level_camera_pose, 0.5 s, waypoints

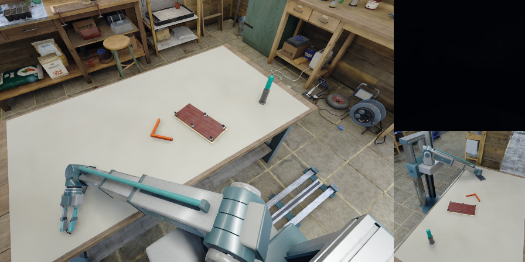R -545 885 167, 0 38 -93, 100 0 -1, 20. Base. Camera 902, 0 79 61, 100 0 0
R364721292500538407600500499020 B500500500

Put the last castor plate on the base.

R364721292500538407600500499009
